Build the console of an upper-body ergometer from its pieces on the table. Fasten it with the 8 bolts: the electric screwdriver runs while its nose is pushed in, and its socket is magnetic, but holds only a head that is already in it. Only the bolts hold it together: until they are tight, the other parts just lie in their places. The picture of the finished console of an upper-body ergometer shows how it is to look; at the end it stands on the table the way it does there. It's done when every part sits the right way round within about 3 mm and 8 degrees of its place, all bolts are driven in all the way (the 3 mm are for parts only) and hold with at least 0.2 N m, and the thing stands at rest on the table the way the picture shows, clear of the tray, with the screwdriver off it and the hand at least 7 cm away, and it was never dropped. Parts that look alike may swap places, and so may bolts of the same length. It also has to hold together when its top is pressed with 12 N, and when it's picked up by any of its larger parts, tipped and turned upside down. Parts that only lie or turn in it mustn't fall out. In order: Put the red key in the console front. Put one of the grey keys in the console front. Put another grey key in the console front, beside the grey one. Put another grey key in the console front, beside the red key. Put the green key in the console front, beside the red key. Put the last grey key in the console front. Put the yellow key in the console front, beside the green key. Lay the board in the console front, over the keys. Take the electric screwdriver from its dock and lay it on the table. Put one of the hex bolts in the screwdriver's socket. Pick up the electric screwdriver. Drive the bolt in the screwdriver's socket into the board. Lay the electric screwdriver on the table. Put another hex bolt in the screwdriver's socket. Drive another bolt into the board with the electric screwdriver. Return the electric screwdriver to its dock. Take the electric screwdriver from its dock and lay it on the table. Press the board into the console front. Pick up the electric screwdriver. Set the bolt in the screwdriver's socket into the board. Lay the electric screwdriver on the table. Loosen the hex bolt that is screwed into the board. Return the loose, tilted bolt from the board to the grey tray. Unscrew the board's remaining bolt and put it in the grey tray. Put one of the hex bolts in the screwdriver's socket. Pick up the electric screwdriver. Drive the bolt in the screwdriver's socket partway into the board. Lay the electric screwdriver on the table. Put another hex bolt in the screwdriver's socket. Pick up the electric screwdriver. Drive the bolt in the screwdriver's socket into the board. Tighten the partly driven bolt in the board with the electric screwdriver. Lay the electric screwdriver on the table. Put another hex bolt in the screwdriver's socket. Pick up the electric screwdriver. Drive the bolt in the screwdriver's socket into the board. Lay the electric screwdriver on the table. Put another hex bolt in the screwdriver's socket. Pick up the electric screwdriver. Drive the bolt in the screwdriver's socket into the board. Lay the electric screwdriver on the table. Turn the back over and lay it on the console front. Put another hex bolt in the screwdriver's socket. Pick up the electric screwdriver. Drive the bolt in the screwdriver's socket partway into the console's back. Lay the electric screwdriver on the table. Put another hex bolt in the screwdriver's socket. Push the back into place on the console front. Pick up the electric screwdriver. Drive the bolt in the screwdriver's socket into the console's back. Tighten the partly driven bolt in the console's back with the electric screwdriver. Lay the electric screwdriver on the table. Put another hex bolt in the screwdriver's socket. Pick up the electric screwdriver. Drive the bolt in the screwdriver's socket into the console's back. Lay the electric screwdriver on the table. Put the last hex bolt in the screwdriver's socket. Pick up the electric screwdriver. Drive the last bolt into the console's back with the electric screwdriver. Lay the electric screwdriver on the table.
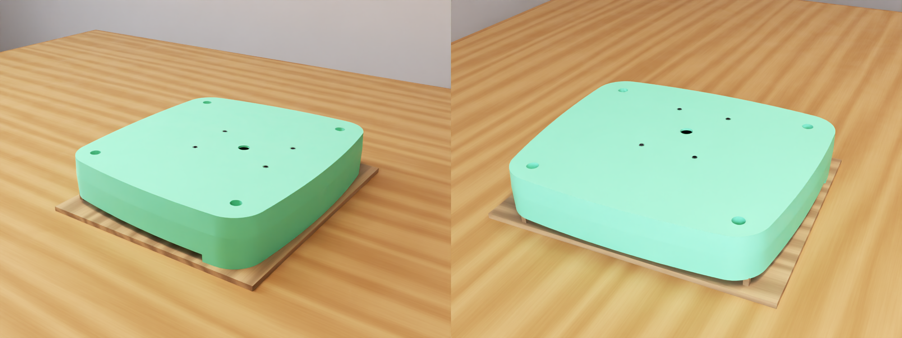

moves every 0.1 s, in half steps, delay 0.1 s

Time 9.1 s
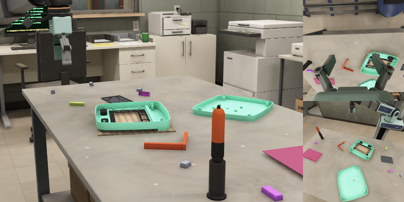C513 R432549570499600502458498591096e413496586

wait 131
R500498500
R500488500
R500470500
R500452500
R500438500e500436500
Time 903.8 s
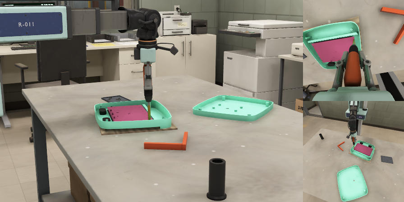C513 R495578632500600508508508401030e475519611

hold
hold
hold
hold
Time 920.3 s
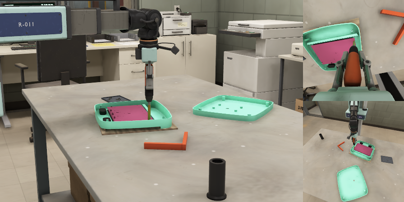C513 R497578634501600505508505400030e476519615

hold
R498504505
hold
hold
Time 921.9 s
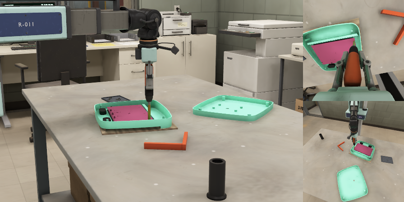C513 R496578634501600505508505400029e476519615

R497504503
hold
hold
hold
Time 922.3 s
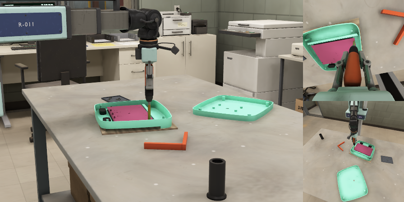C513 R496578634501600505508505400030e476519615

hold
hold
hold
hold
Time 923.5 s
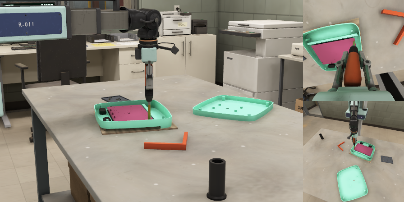C513 R496578635501600505508505400029e476519615

hold
hold
hold
hold
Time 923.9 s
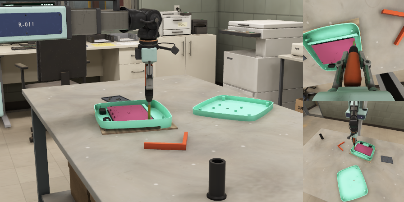C513 R496578635501600506508506400030e476519615

hold
hold
hold
R498506501
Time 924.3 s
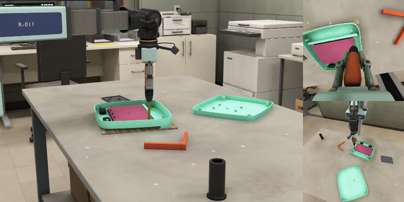C513 R496578635501600506508506400030e476519615

R498504501
hold
hold
hold
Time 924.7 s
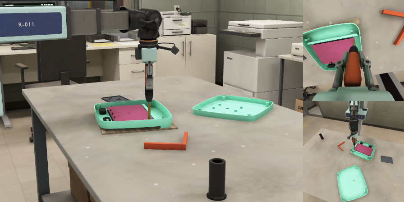C513 R496578635501600506509505401029e476519615

R497506499
R497504499
hold
hold
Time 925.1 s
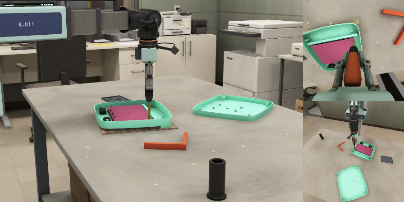C513 R496578635501600506508505400029e476519615

hold
R497506499
hold
hold
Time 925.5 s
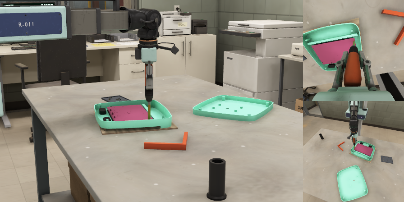C513 R496578635501600505508505400030e476519615

R498502501
hold
R499506498
R498504501
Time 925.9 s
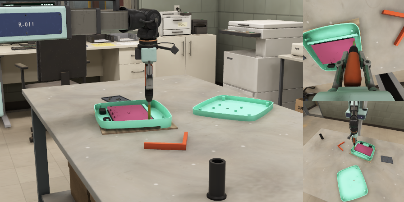C513 R496578635501600506509506401030e476519615

R498504501
hold
hold
hold
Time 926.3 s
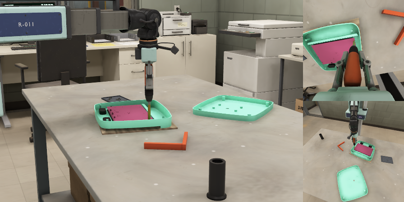C513 R496578635501600506508505400030e476519615

hold
hold
hold
hold
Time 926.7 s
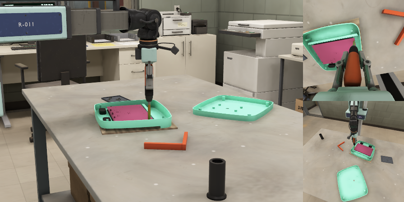C513 R496578635501600506508506401030e476519615

hold
R497506499
R498504501
hold
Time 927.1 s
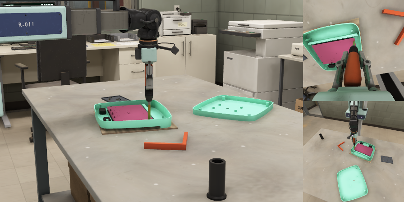C513 R496578635501600507508507401030e476519614

hold
hold
hold
hold
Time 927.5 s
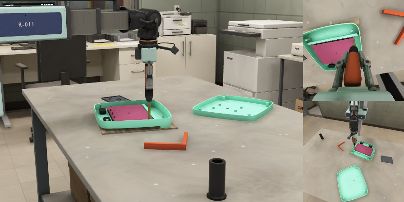C513 R496578635501600506508505400030e476519615

hold
hold
hold
hold
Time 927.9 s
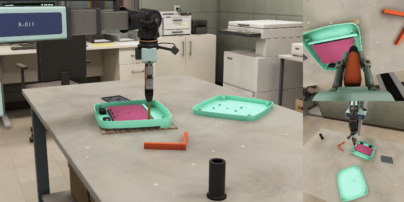C513 R496578635501600507508507401030e476519615

hold
hold
hold
hold
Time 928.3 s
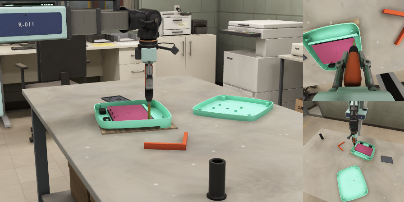C513 R496578635501600506508506401030e476519615

hold
hold
hold
hold
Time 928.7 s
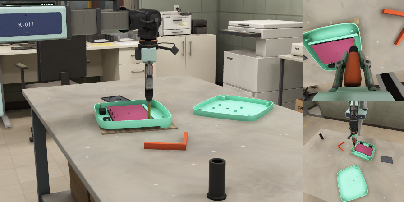C513 R496578635501600506508506400030e476519615

hold
hold
hold
R499506498
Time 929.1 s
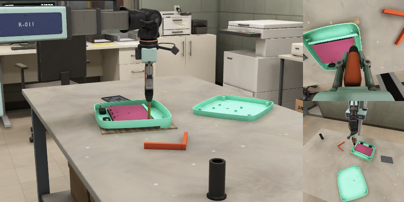C513 R496578635501600506508506401029e476519615

hold
R500510500
R499514498
R499516498
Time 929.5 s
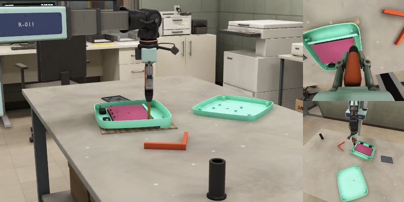C513 R496578635501600506509506401029e476519615

R499516496
R499516498
R500518500
hold
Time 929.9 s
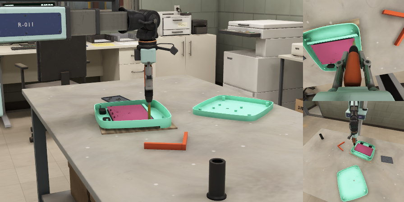C513 R496579635503600506509505401030e475520615

hold
hold
hold
hold
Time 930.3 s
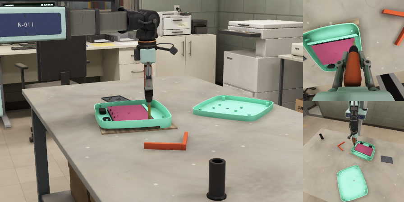C513 R496579635503600506508506400030e475520615

hold
hold
hold
hold
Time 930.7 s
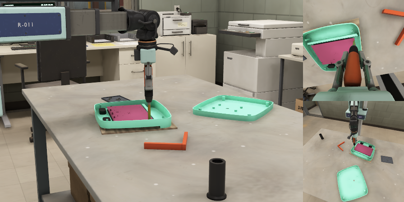C513 R496579635502600506508506400030e475520615

hold
hold
hold
hold
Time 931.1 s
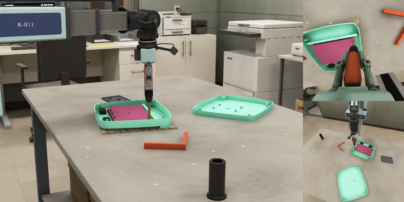C513 R496579635502600506508505400030e475520615

hold
hold
hold
hold
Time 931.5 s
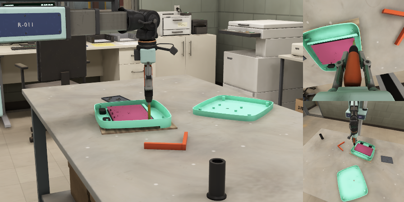C513 R496579635502600506508506400030e475520615

hold
hold
hold
hold
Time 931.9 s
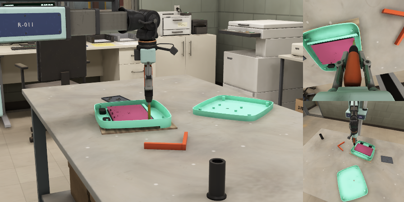C513 R496579635502600506508505400030e476520615

hold
hold
hold
hold
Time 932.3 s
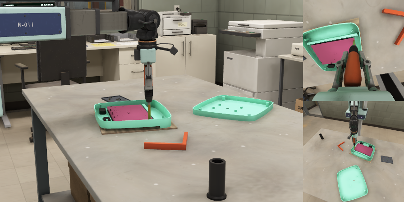C513 R496579635502600506508506400030e475520615

hold
hold
hold
hold
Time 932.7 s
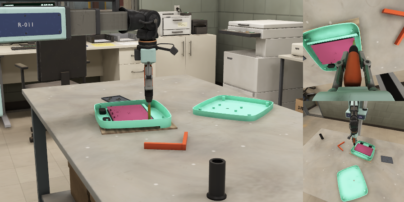C513 R496579635502600505508505400030e476520615

hold
hold
hold
hold
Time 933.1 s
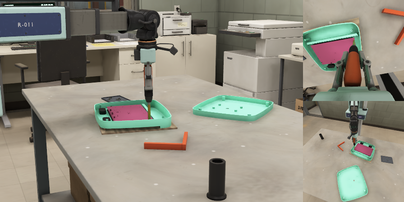C513 R496579635502600506508505400030e475520615

R504518500
hold
R504516500495500504500
R502506506489500504500
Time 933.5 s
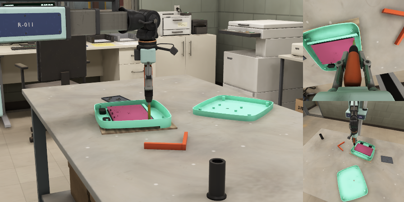C513 R496579635502600506508506400030e475520615

R500500511483500505500
R497494510483500505500
R500498504
R500508500490500506500
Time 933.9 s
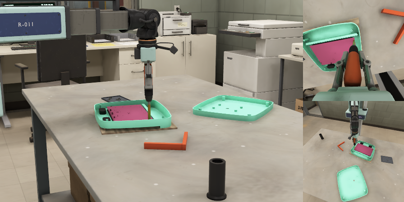C513 R496578636502600502508502400030e475519618

R500518500
R500518500
hold
hold
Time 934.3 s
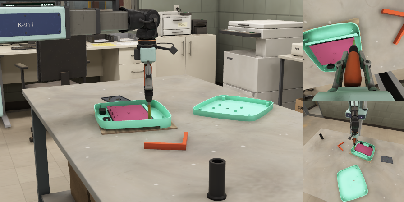C513 R496579636502600502509501400030e475519619

hold
hold
hold
hold
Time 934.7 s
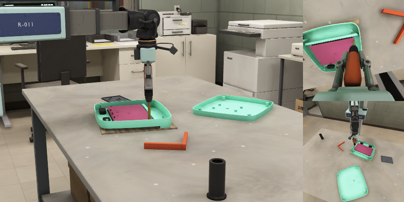C513 R495579636502600502508502400030e475519619

hold
hold
hold
hold
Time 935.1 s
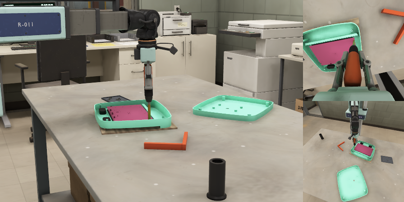C513 R496579636502600502508501400030e475519619

hold
hold
hold
hold
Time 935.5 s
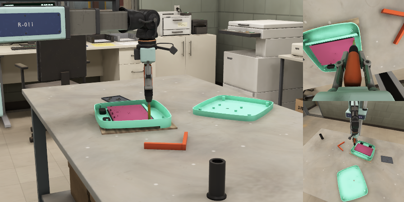C513 R495579636502600502508502400030e475519618

hold
hold
hold
hold
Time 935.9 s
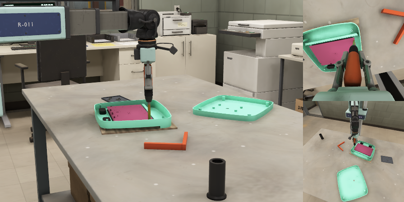C513 R495579636502600502508501400030e475519619

hold
hold
hold
hold
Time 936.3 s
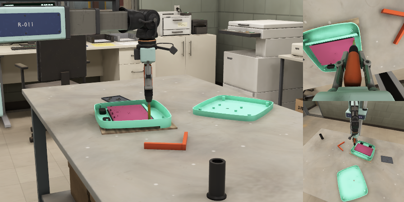C513 R495579636502600502508501400030e475519619

hold
R500508500
R500500500
R500496500
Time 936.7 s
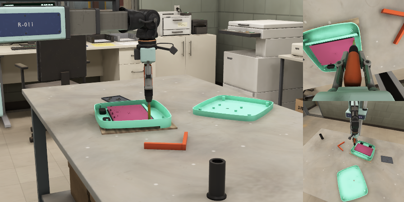C513 R495579636502600502508501400030e475519619

hold
R502506499
R502516499
R501518497
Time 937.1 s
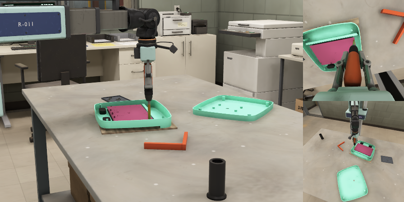C513 R495578636502600501508501400030e475519619

hold
hold
hold
hold
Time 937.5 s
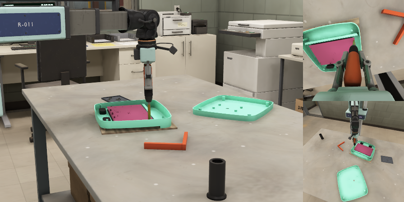C513 R495579636502600502509501400030e475519618

R502512499
hold
hold
hold
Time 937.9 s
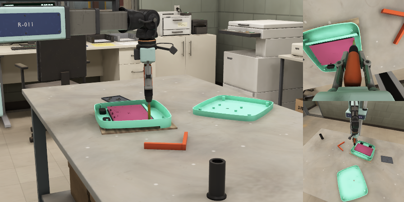C513 R495579636502600502508501400030e475519618

hold
hold
hold
hold
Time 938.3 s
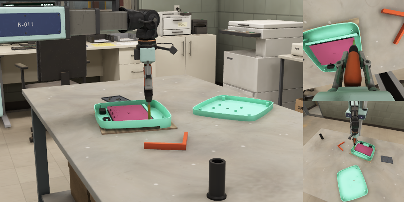C513 R495579636502600502508501400030e475519618

hold
hold
hold
hold
